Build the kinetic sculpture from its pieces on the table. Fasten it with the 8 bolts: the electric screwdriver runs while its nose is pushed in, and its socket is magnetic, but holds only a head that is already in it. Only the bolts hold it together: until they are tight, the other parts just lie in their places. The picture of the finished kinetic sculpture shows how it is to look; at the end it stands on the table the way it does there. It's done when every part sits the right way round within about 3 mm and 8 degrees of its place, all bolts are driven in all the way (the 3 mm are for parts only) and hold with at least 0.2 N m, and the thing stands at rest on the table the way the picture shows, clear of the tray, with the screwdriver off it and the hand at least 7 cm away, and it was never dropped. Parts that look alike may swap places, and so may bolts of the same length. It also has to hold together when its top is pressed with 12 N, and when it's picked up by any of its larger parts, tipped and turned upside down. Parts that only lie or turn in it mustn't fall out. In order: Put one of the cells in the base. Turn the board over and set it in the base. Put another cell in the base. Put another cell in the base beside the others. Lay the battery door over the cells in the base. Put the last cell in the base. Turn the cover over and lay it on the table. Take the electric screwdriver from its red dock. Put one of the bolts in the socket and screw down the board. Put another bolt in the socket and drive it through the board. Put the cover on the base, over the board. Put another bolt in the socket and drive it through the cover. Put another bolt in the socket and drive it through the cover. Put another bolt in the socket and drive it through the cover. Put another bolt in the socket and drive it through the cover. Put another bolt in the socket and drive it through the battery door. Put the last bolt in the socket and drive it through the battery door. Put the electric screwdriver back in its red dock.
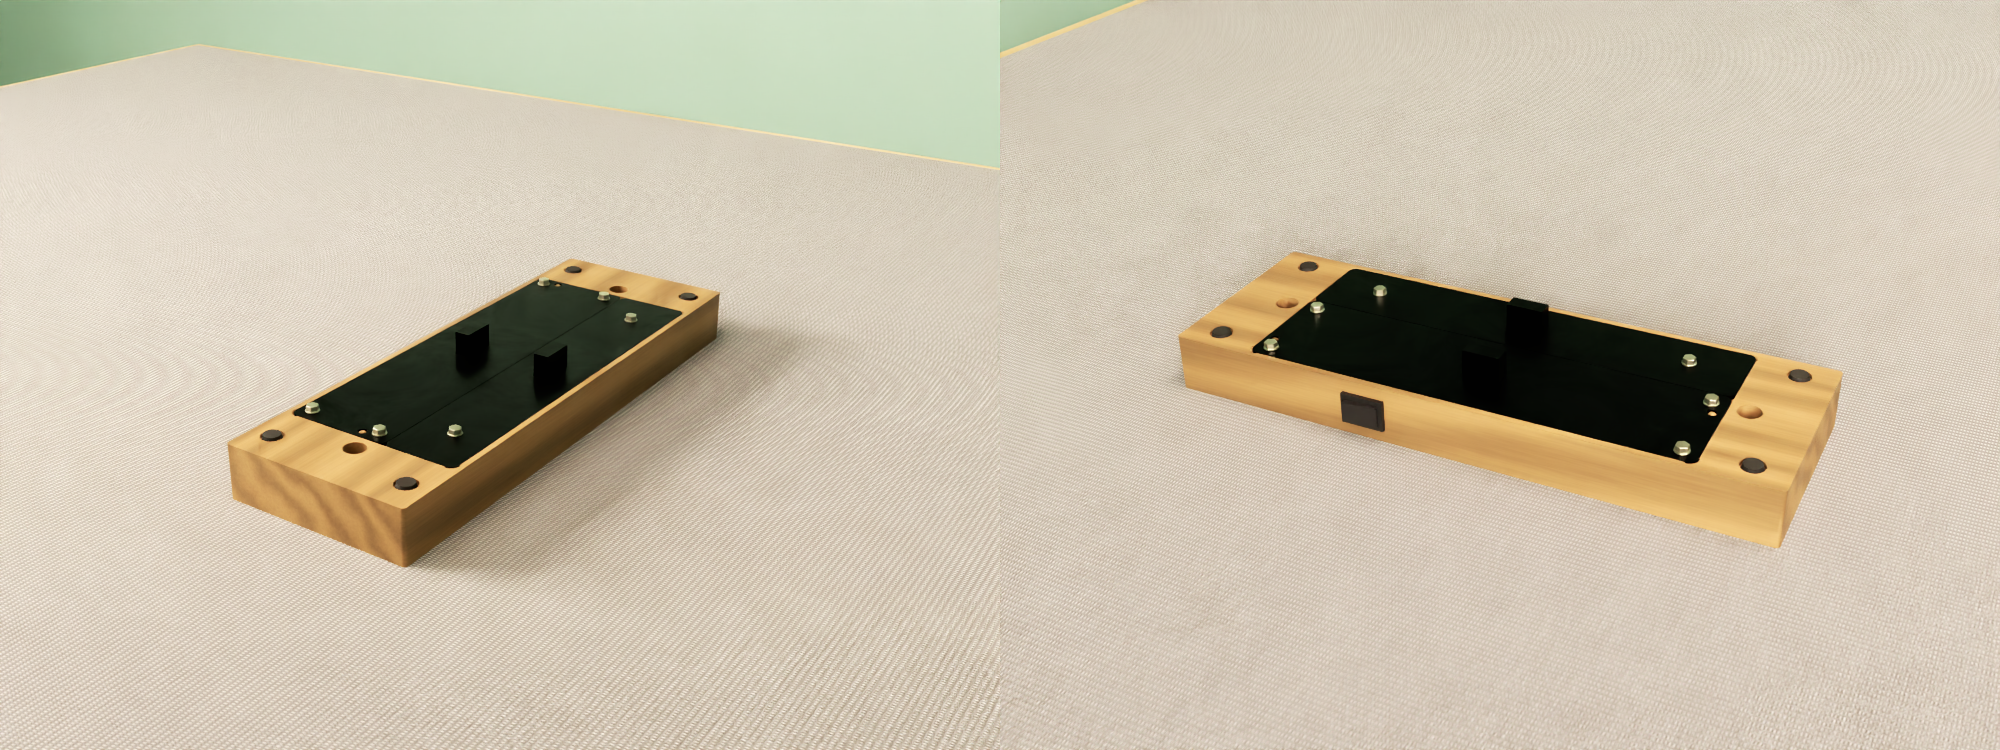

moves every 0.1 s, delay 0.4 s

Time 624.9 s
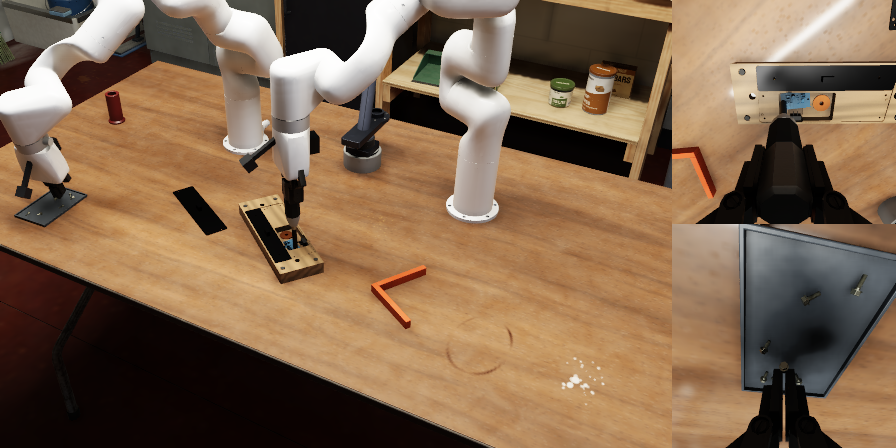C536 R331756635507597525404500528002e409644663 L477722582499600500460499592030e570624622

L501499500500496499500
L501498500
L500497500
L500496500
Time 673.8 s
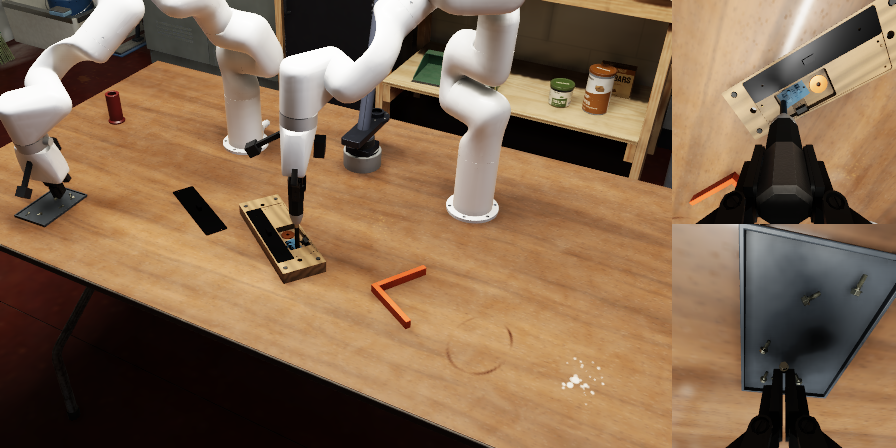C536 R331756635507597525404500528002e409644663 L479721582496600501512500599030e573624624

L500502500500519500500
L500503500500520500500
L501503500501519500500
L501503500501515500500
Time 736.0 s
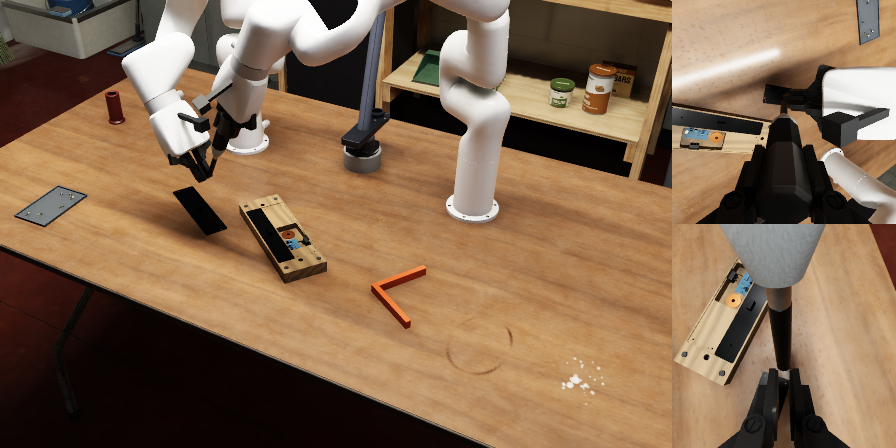C536 R427723602546580463436501423008e436623709 L444687589463590522437458565030e564626619

R488516526512506508500 L536520503490512493500
R492523523514507511500 L537529505487516491500
R495529521515508513500 L538536506486518489500
R494530522514509514500 L537537508487518488500
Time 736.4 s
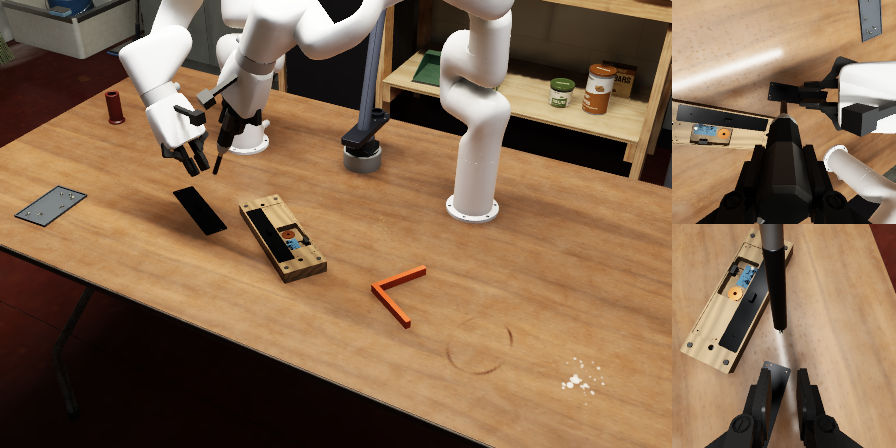C536 R423721606543583465434502425020e435623713 L449685588466592521438461569030e566625620

R495530523514510514500 L533537508488517488500
R495529522514510514500 L526537508490516489500
R495529519513509514500 L515532505494510493500
R495529517511508513500 L507526502498504497500
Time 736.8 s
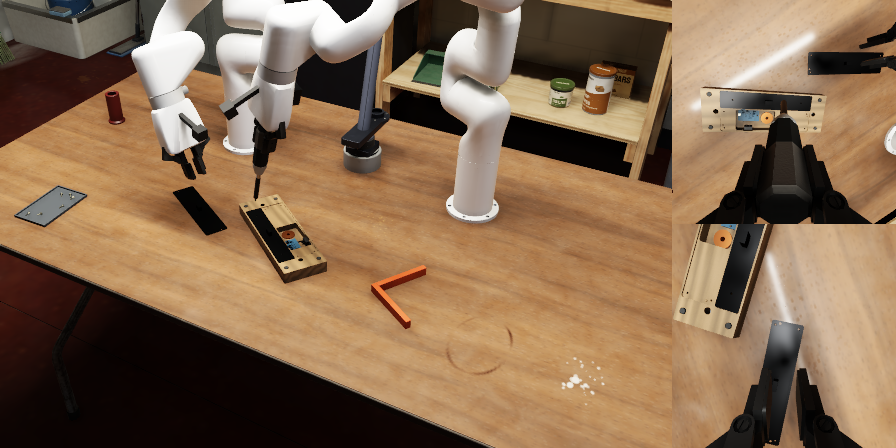C536 R420731616526594478426506433020e438623716 L465698590482598509453483587030e574623625

R496525512507505509500 L502522501
R498520506503502504500 L500517500
R499512501 L500510500
hold
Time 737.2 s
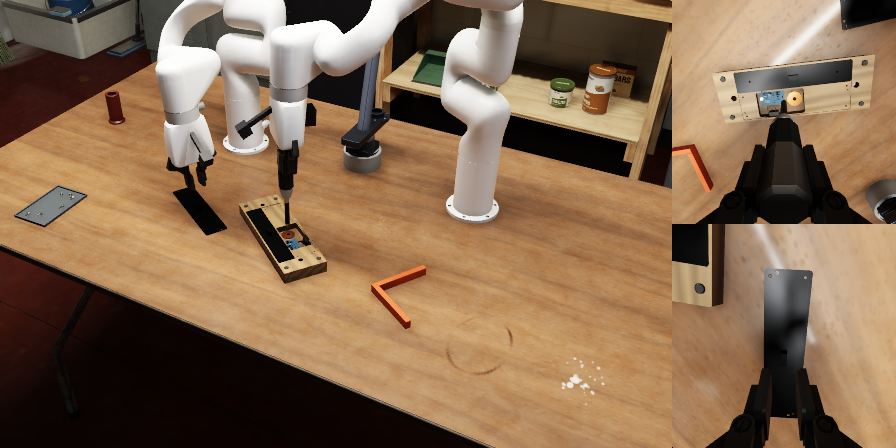C536 R418744625506600495416502445020e440623711 L474713592495600499468500595030e575623626

L500499500
hold
hold
hold
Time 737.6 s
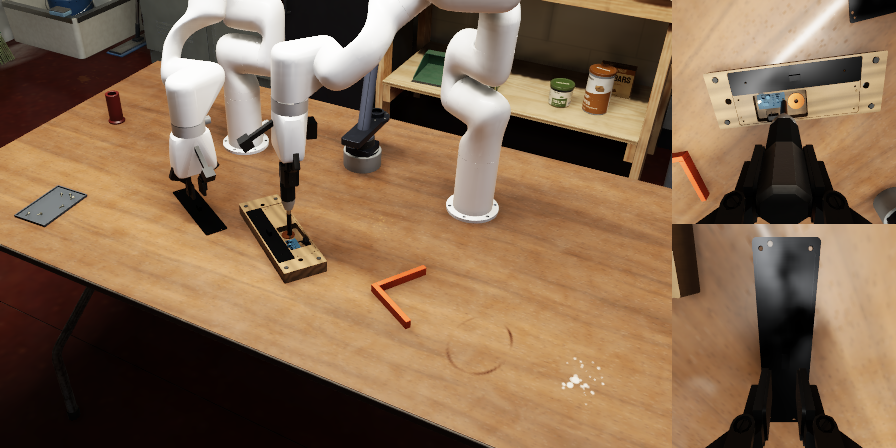C536 R417751627500600500415500448020e438623705 L474719592495600499469500595030e573624625

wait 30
L500500500
L500502499
L500503499
L500502499
L499501499
hold
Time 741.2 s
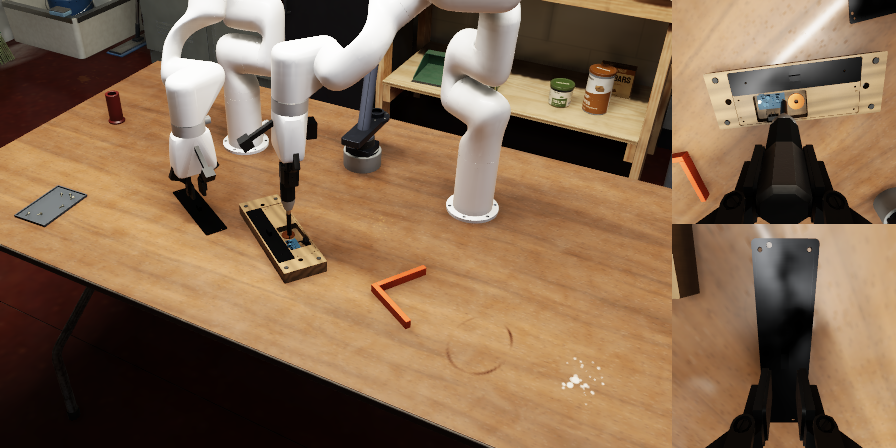C536 R417751627500600500415500448020e438623705 L474719592495600499469500595030e573623625

L500501500
L500500500
hold
L500500499
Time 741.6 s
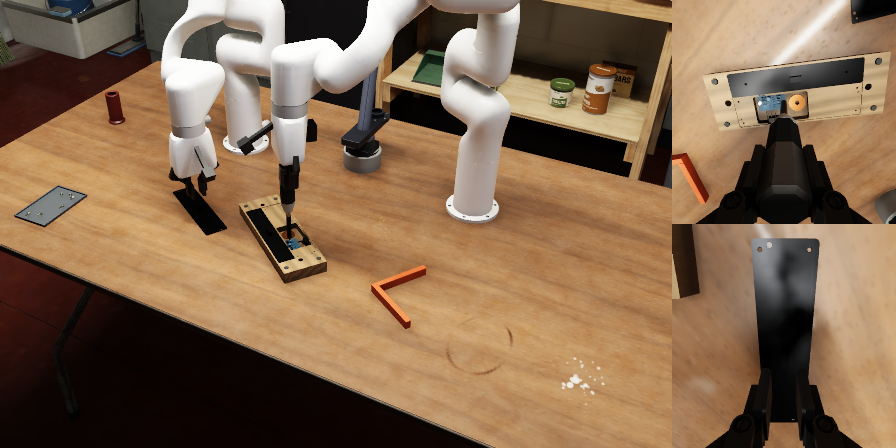C536 R417751627500600500415500448020e438623705 L474720592495600499469500595030e573624625

hold
L500500499
hold
hold
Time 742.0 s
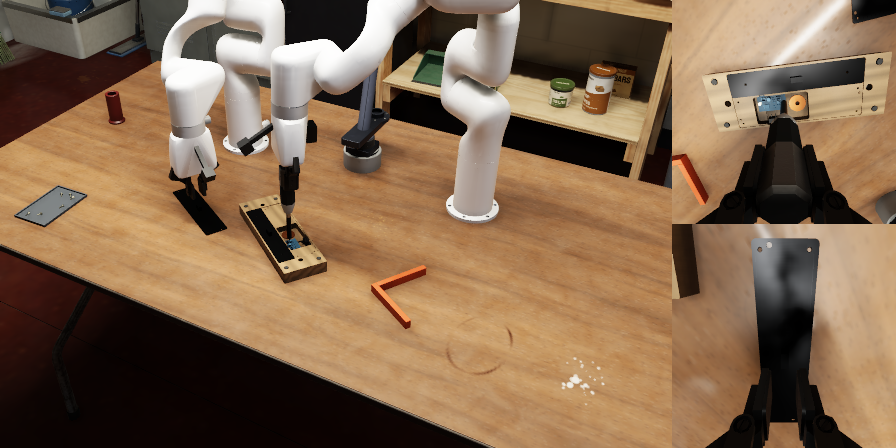C536 R417751627500600500415500448020e438623705 L474721592495600499469500595030e572624625

L500499500
hold
hold
hold
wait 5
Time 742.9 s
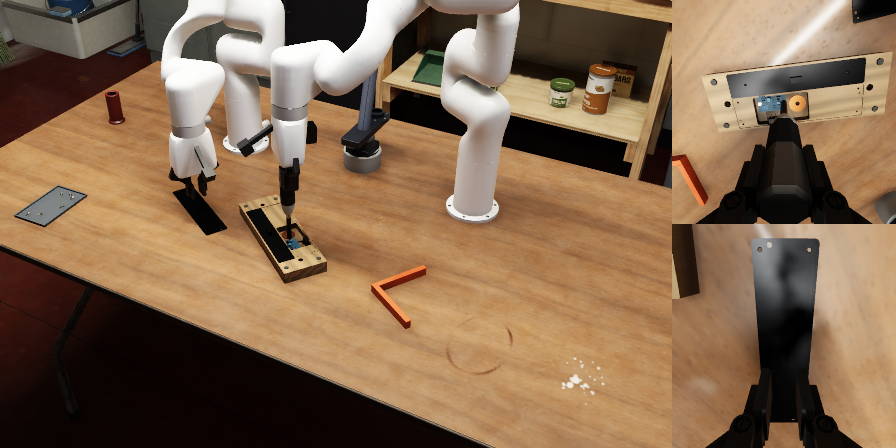C536 R417751627500600500415500448020e438623705 L474721592495600499469499595030e572624625

hold
hold
hold
hold
hold
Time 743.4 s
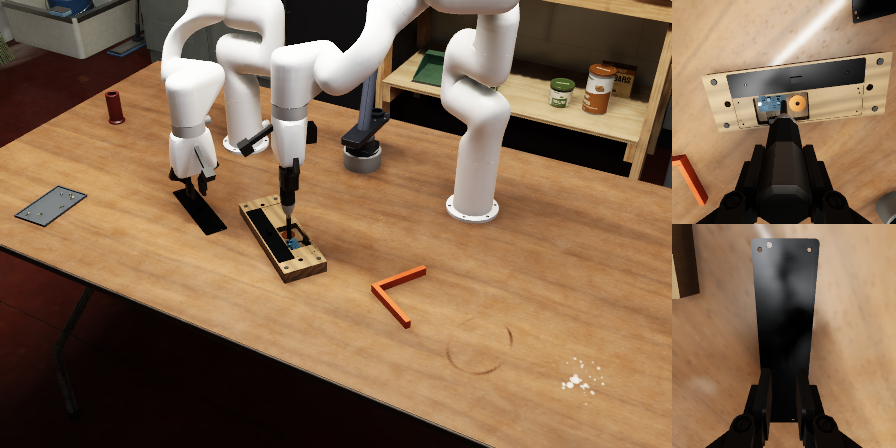C536 R417751627500600500415500448020e438623705 L474721592495600499469499595030e572624625

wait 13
R500501500
R500505500 L500500500
R500511500 L501502500
R500516500 L502503500
R500517500 L502503501
R500515500 L502505501
R500512500500500500480 L502507501
R500507500 L502508500
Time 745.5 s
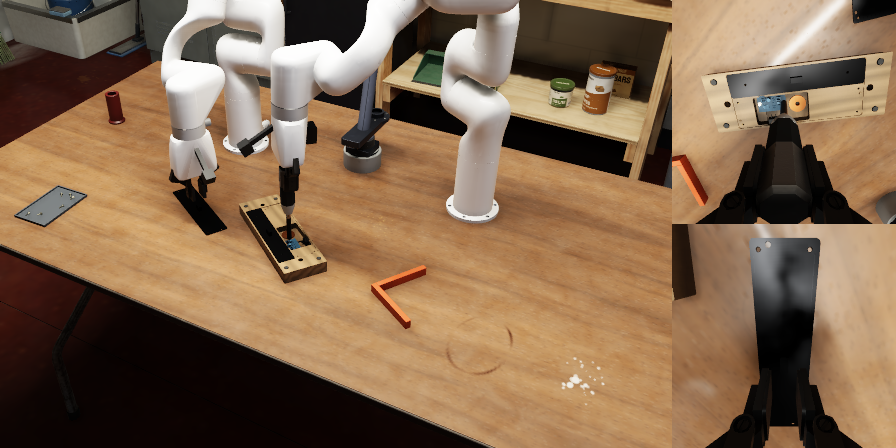C536 R417753627500600500415500448020e438623703 L474721592495600499469499595030e572624625

L502507500
L503506500
R500500500 L503506501
hold
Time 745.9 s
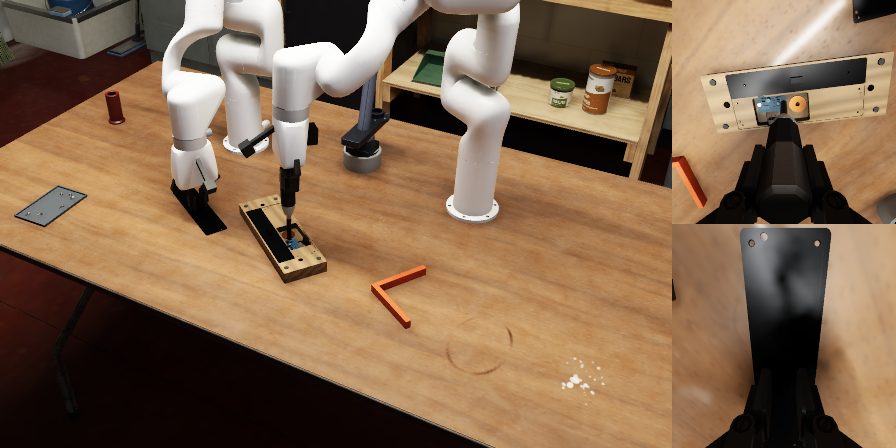C536 R417759627500600500415500448020e435624696 L475722592494600499469499595030e573624625

R500499500 L503507501
R500495500
R500490500 L503506502
R500487499
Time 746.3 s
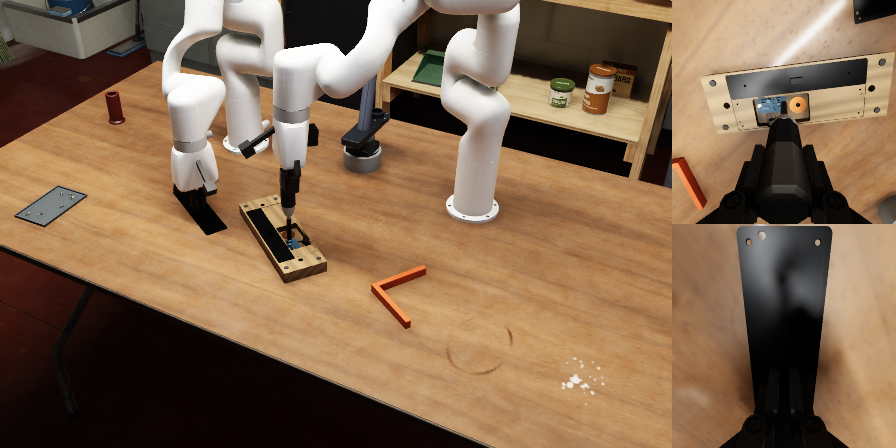C536 R417760627500600500415500448007e435624695 L475722592494600499469499595030e573624625

R500487500 L502506501
L501507501
R500497500
R500500500
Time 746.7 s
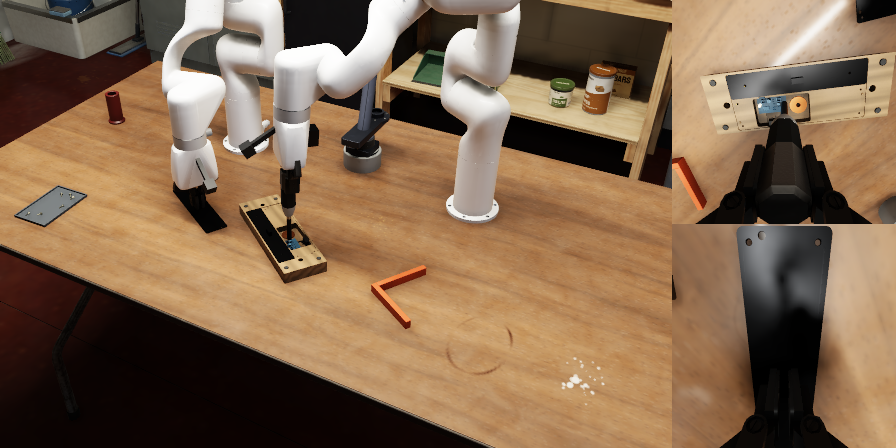C536 R417758627500600499415500448007e436624698 L475723592494600499469499595030e573624625

hold
hold
L503506502
hold
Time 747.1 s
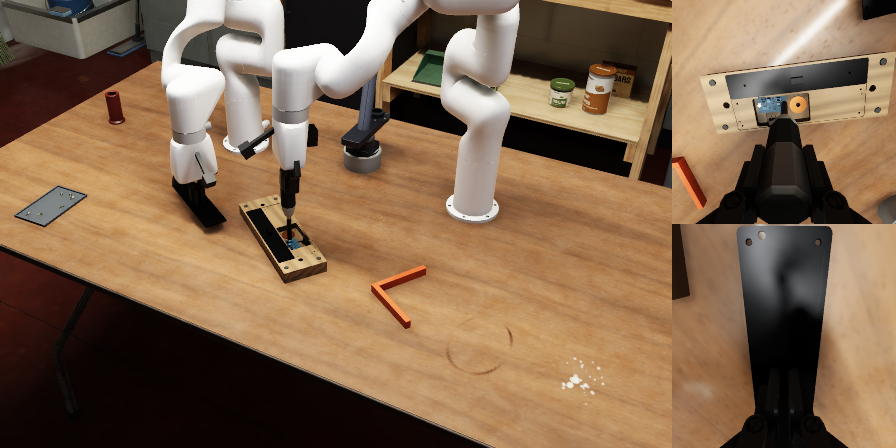C536 R417754627500600500415500448007e437623701 L475723592495600499469499595030e572624625

L503506501
hold
L503507501
hold
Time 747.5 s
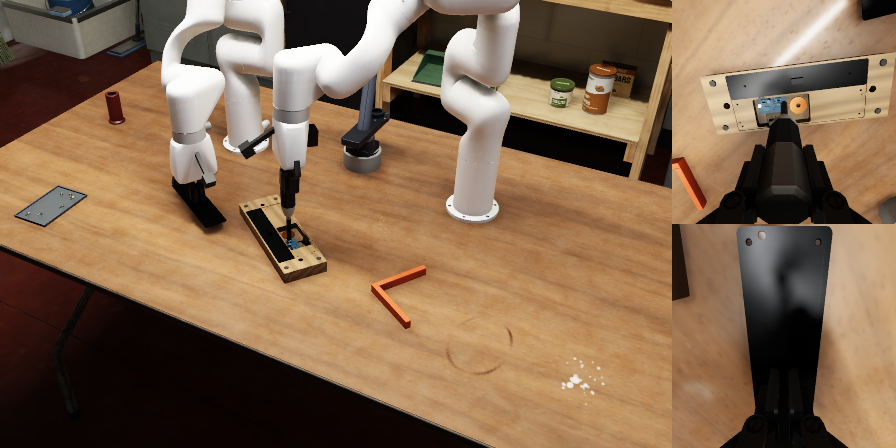C536 R417754627500600500415500448007e437623701 L475723592494600498469500595030e572624625

hold
hold
hold
hold
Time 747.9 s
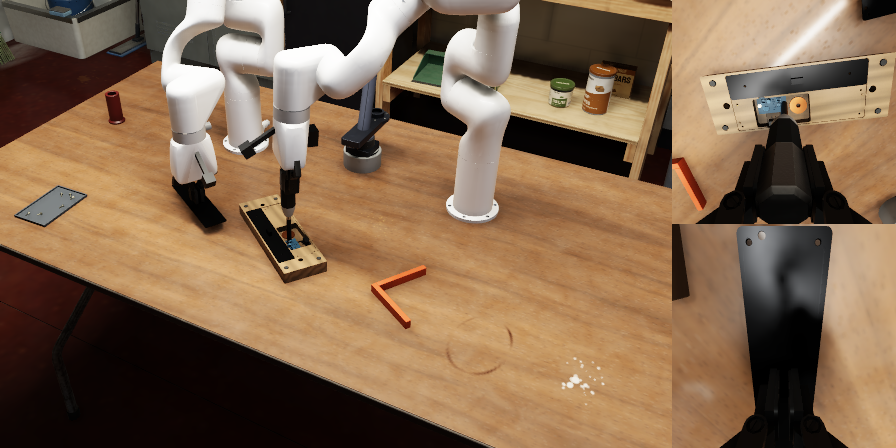C536 R417754627500600500415500448007e437623701 L475723592494600498469500595030e573624625

hold
hold
hold
L503507501
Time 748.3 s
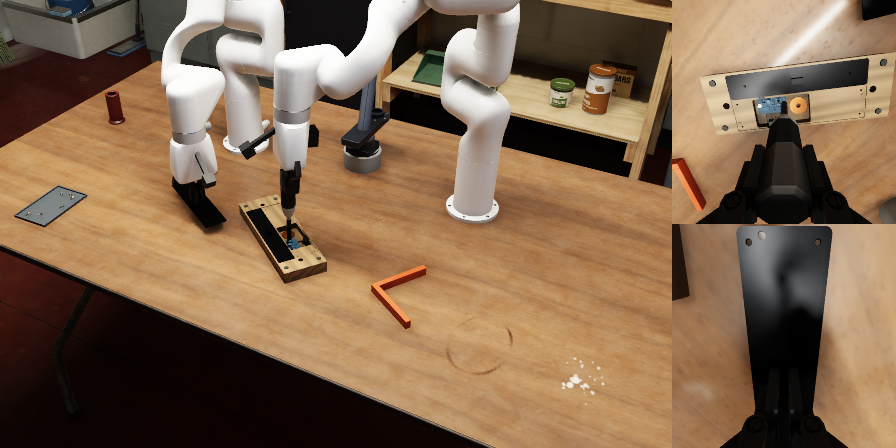C536 R417754627500600500415500448007e437623701 L475723592494600498469500595030e573624625

hold
hold
hold
hold
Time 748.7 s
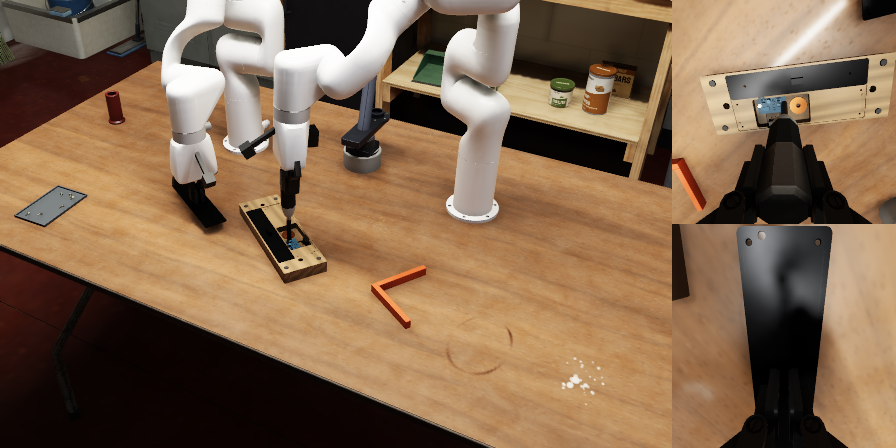C536 R417754627500600500415500448007e437623701 L475723592494600498469500595030e573624625

hold
hold
hold
hold
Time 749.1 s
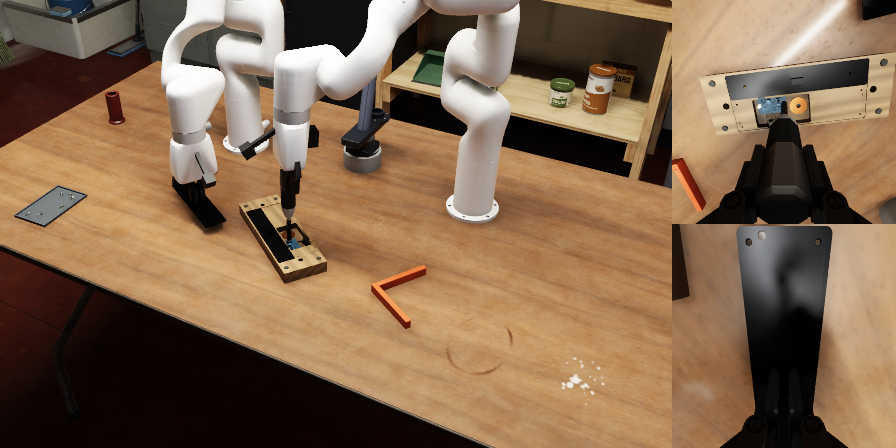C536 R417754627500600500415500448007e437623701 L475723592494600499469499595030e573624625

hold
hold
hold
hold
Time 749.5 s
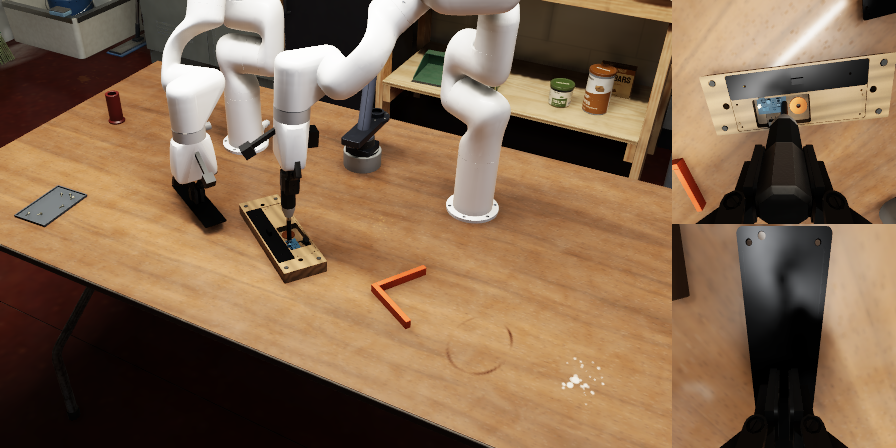C536 R417754627500600500415500448007e437623701 L475723592494600498469500595030e573624625

hold
hold
hold
hold
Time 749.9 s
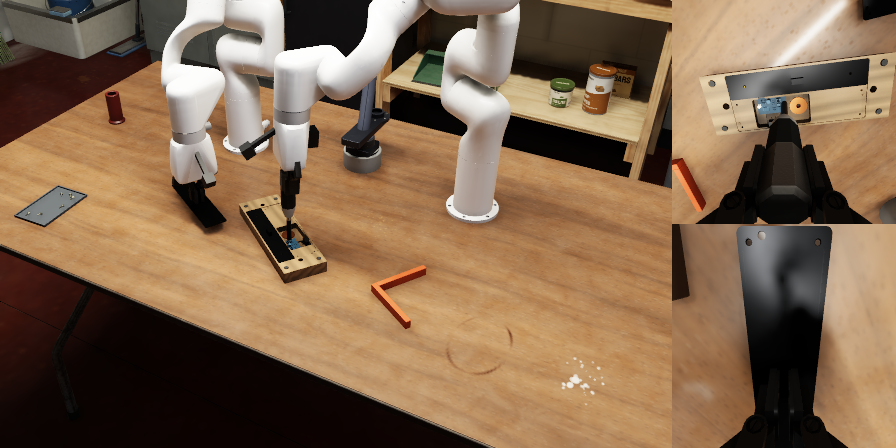C536 R417754627500600500415500448007e437623701 L475723592494600498469500595030e573624625

hold
hold
hold
hold
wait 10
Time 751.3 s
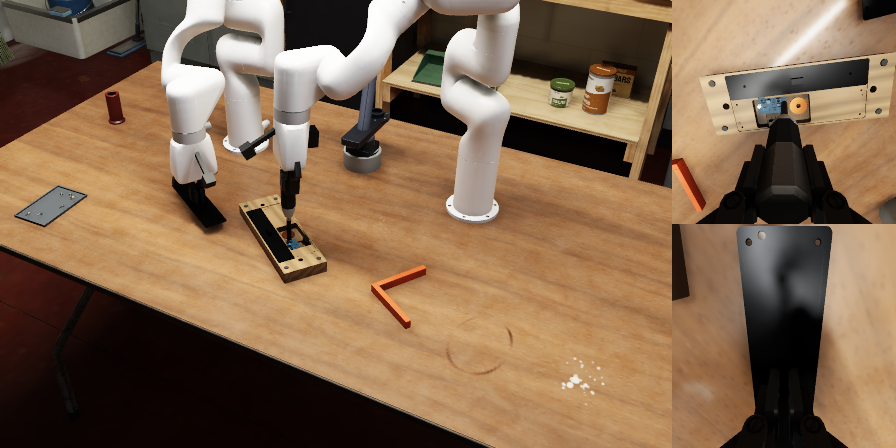C536 R417754627500600500415500448007e437623701 L475723592494600498469499595030e573624625

hold
hold
hold
hold
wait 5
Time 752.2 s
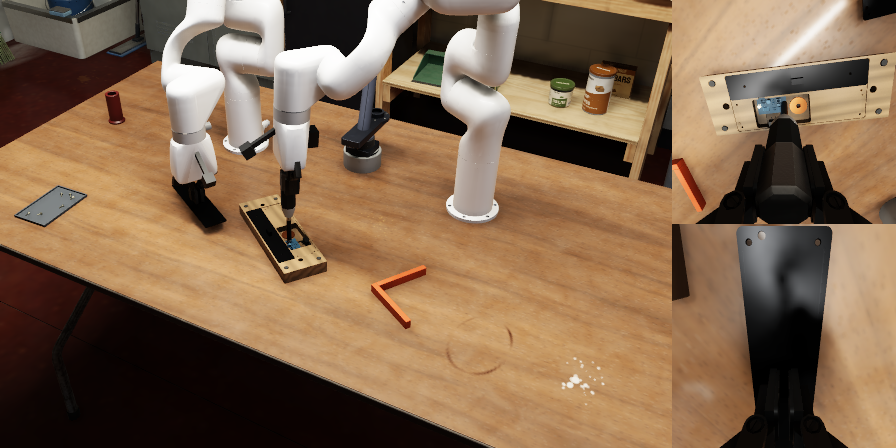C536 R417754627500600500415500448007e437623701 L475723592494600498469499595030e573624625

hold
hold
hold
hold
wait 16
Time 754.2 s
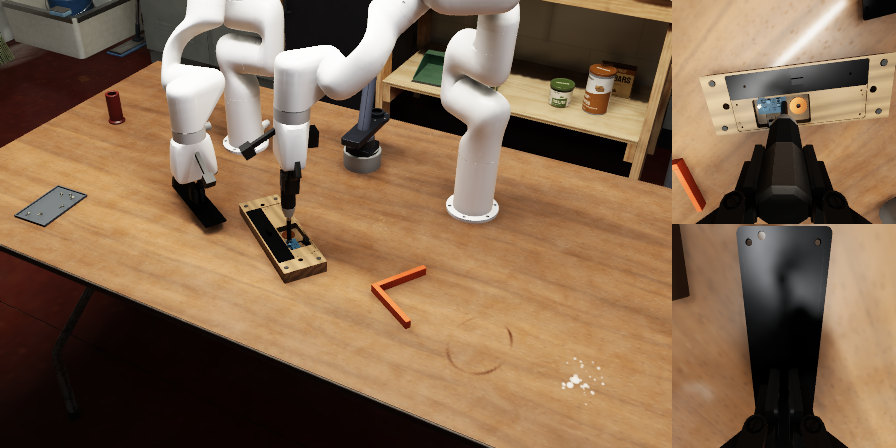C536 R417754627500600500415500448007e437623701 L475723592494600498469499595030e573624625

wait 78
L502505501
L502503501
L501502501
L500501501
L500501500
L500501501
hold
hold
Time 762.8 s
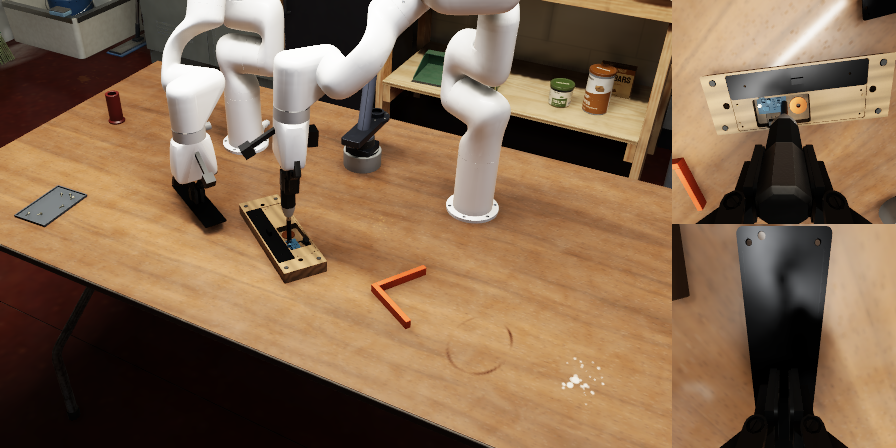C536 R417754627500600500415500448007e437623701 L475723592494600498469500595030e572624625

L501501501
L502502501
L503504501
L503505501
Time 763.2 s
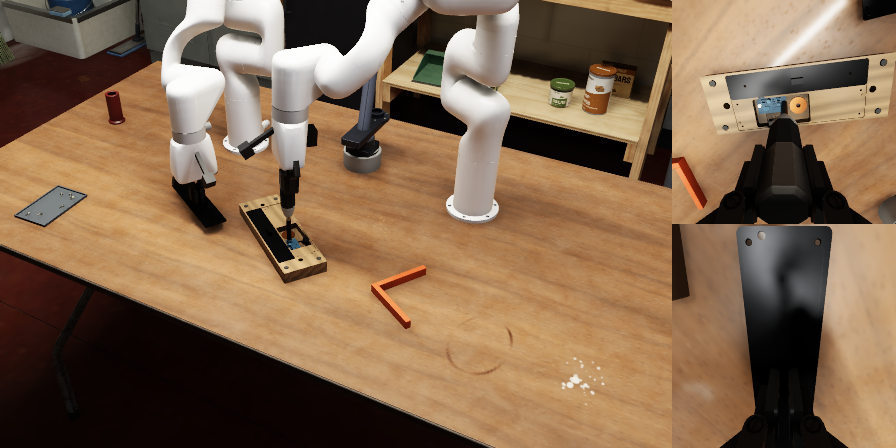C536 R417754627500600500415500448007e437623701 L474723592495600498469500595030e572624625

L503506501
L503507501
L503507501
L503507501
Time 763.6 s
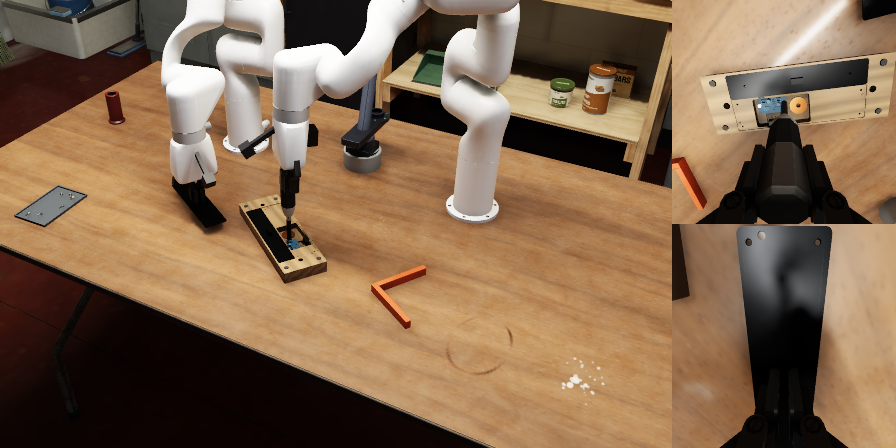C536 R417754627500600500415500448007e437623701 L475723592494600498469500595030e573624625

hold
hold
hold
hold
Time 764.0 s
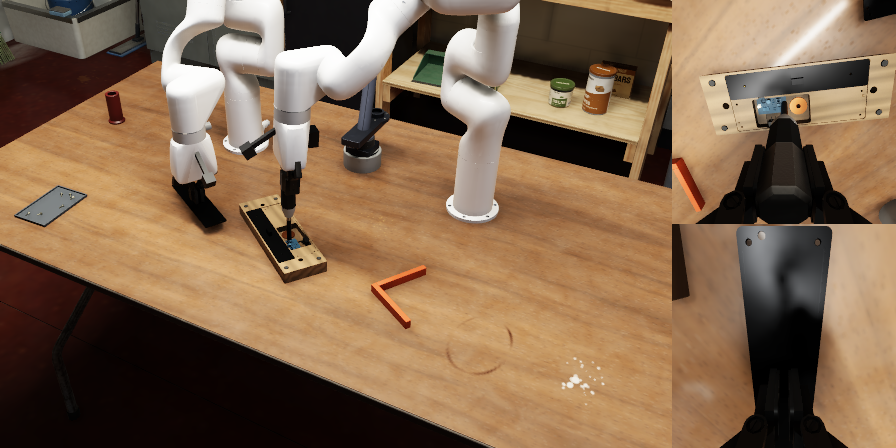C536 R417754627500600500415500448007e437623701 L475724592494600498468500595030e573624625

hold
hold
hold
hold
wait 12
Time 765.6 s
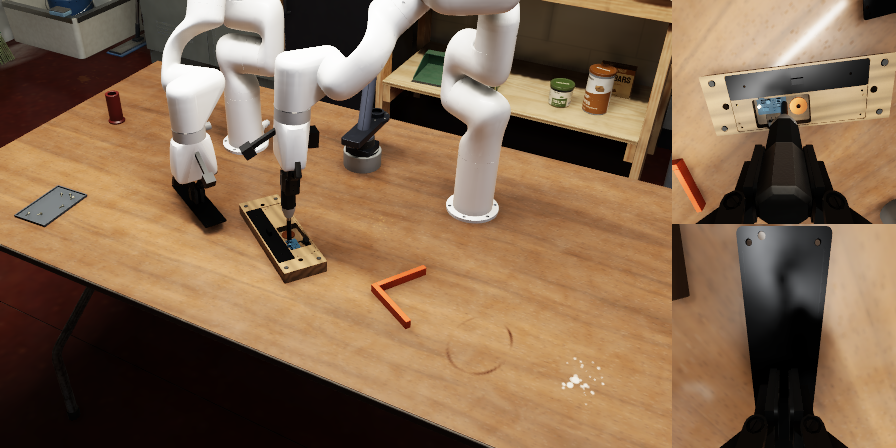C536 R417754627500600500415500448007e437623701 L475724592493600498469500595030e573624625

hold
hold
hold
hold
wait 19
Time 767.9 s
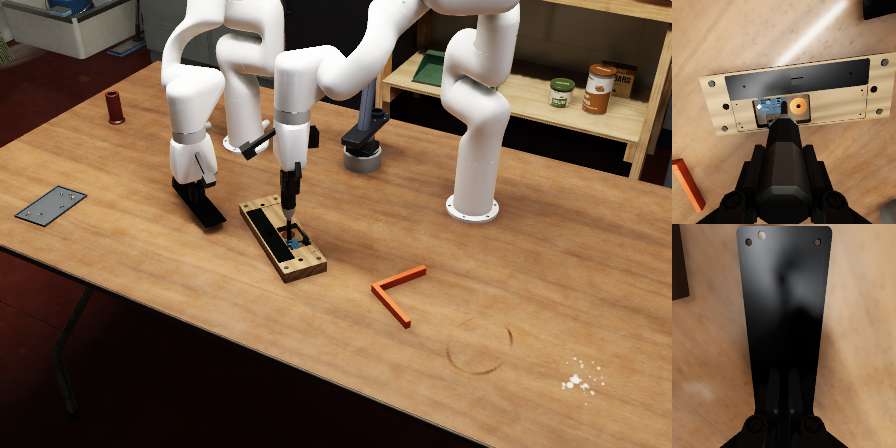C536 R417754627500600500415500448007e437623701 L475724592493600498469500595030e573624625

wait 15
L502502501501499498500
L501498501501498498500
L500497501501497498500
L499498500501496498500
L498497500
L498497499501499499500
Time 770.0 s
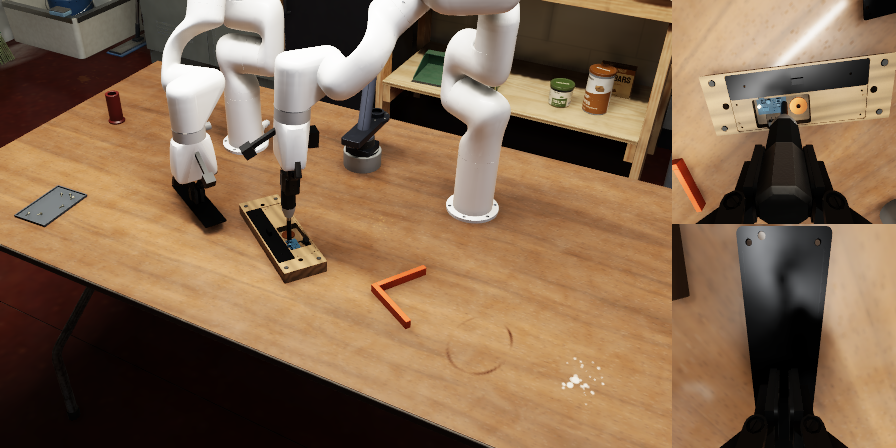C536 R417754627500600500415500448007e437623701 L475723592494600498468500595030e573624625

L498496499
L498494499
L499493499
L499492500
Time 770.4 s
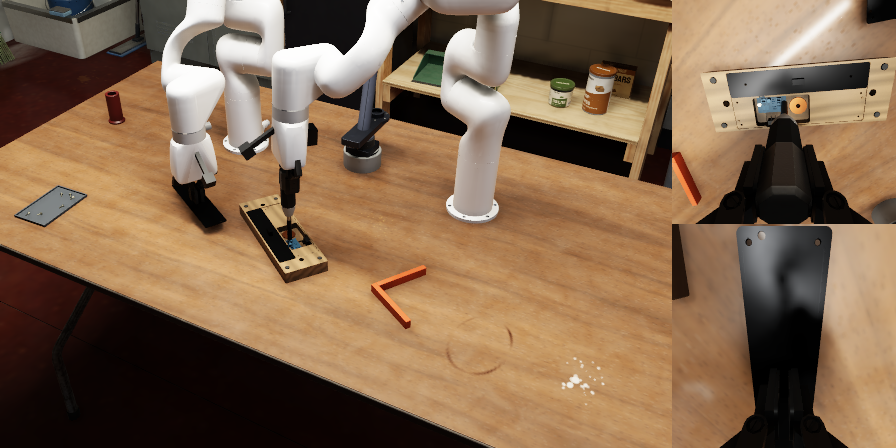C536 R417754627500600500415500448007e437623701 L474723592495600498464500593030e572624625

hold
hold
hold
L501499500
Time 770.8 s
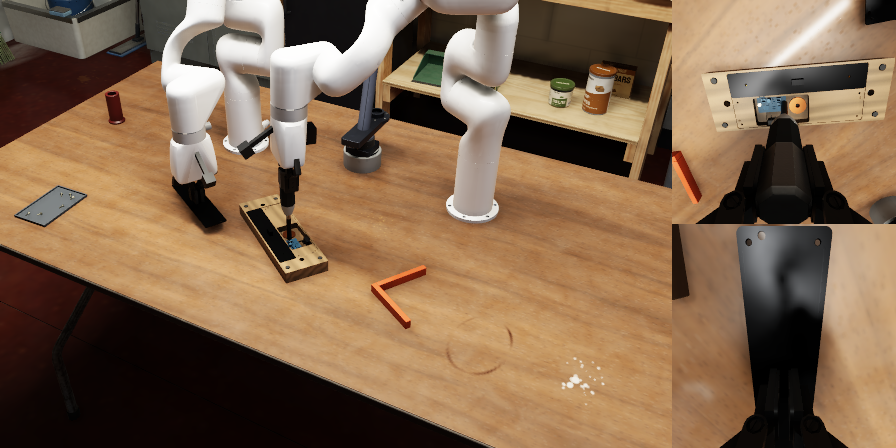C536 R417754627500600500415500448007e437623701 L474721592495600499464500593030e572624625

hold
hold
hold
hold
hold
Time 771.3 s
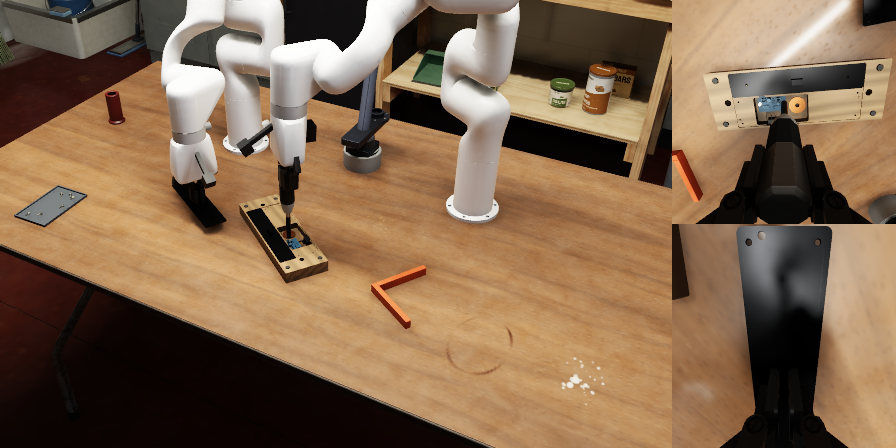C536 R417754627500600500415500448007e437623701 L474721592495600499464500593030e572624625

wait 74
R500499500 L499498500
R502494499 L499492500
R505488496 L501485499
R517484490499501501500 L508475494500499500500
R530483486499502502500 L519471488500497500500
R541485482498502503500 L531475481501492500500e526499508
R545488479497502503500 L540486479501488499500
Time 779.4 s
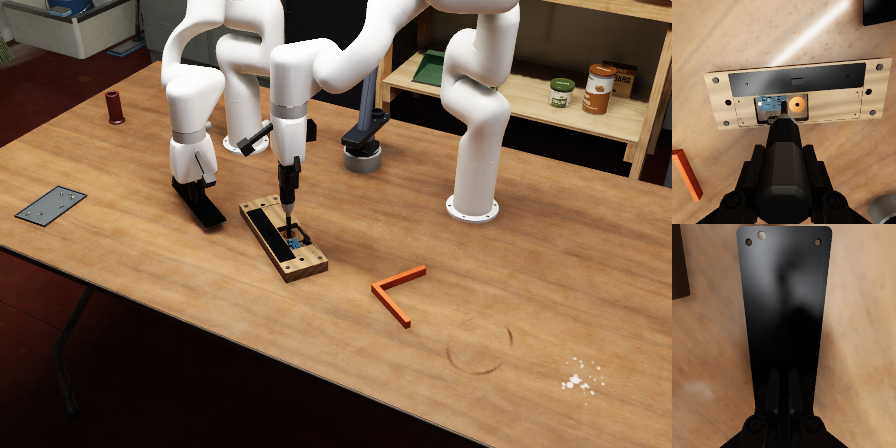C536 R417754627500600500415500448007e437623702 L474720592496600499464500593030e573624625

R547491479497502503500 L545494475501486498500
R545492478497502502500 L542495476501487499500
R546493477497502502500 L543497474501486498500
R548494475497502503500 L543497473501486498500
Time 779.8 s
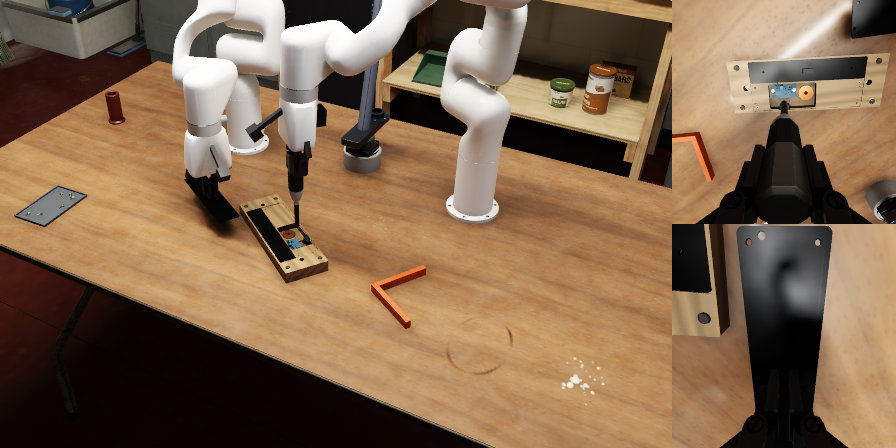C536 R428747621497600498413497450007e440623706 L481709587495600498459499591030e581623628

R547497475497502503500 L543496474501486499500
R547501475497502503500 L545497474500486499500
R542506478497502502500 L543500477500487498500
R538510480 L540504480500490498500
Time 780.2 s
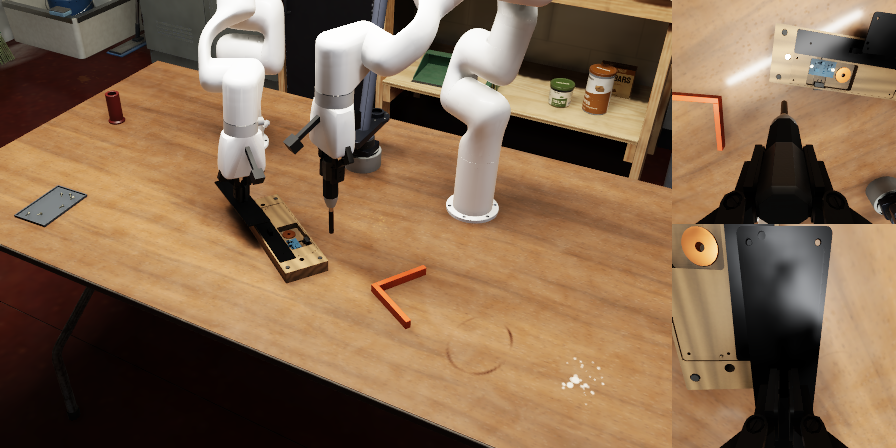C536 R448743612493600494412491453007e441623701 L500707576497600499441499581030e590624633

R523513487499501501500 L527508486500494499500
R510514495 L514509491
R502509499 L505507497
R500503499499500499500
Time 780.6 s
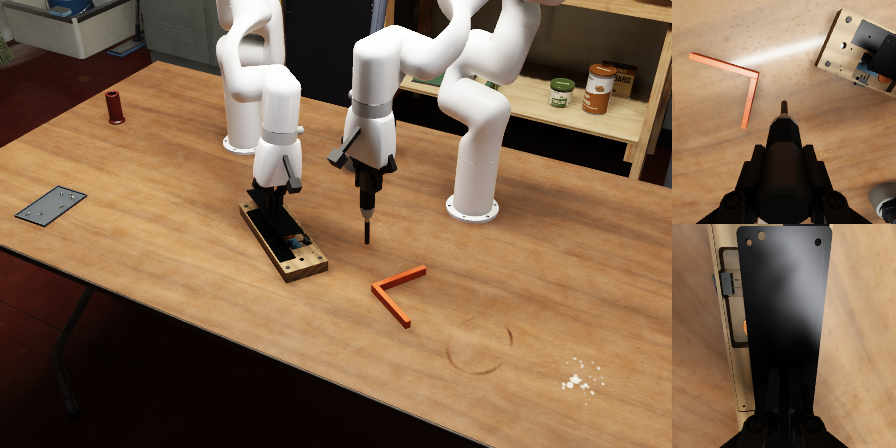C536 R467744601489599490411485456007e441625688 L518707565499600500426500568030e596625637

hold
L500499500
R499499500 L500499500
hold
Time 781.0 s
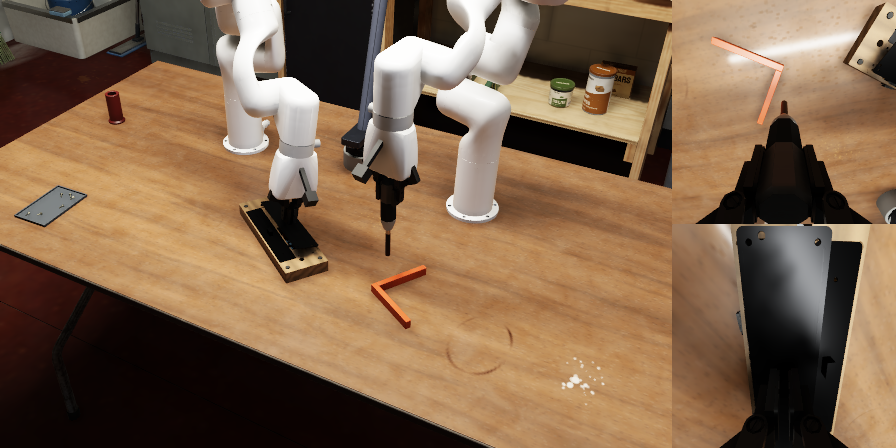C536 R474749598487599490411484457007e441628680 L526710561500600500423500564030e597625638

hold
hold
hold
hold
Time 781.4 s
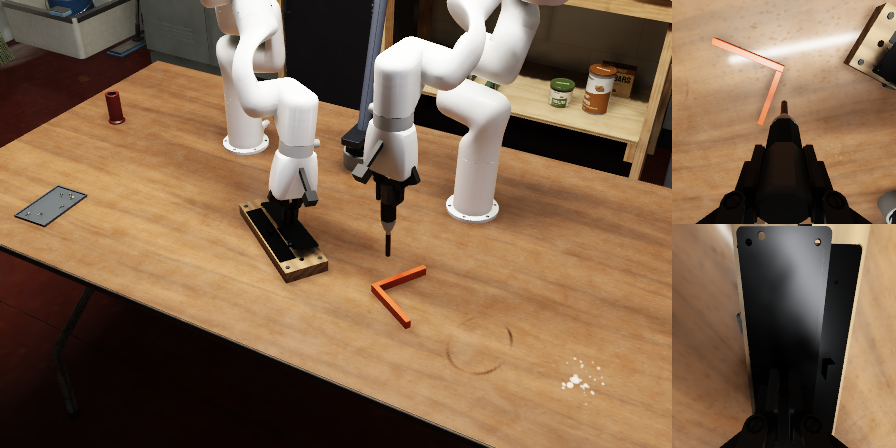C536 R474749598488599489411485457007e441628680 L526710561500600500423500564030e597625638

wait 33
R500502500
R500505500
R500507501
R499505502
R499504503501500501500
R499503502502500501500
R501503501502500501500
R501503500502500501500
